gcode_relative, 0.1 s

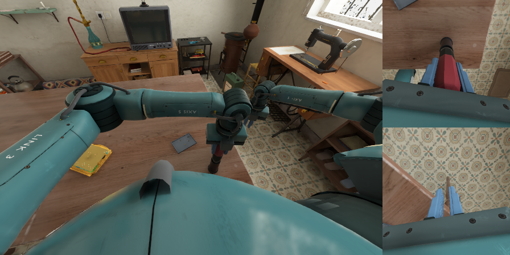R 467 -380 76, 0 -1 -100, -49 -87 1, 13. L 305 -158 173, 0 0 -100, -23 -97 0, 33. Base. Camera 104 -15 577, 62 -12 -77, -20 -98 0

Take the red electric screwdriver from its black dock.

T1 G91 G1 X0.2 Y1.0 Z5.0 A0.0 B0.0 C1.5 S12.6
T2 G91 G1 X0.0 Y0.0 Z7.0 A0.0 B0.0 C0.0 S0.0
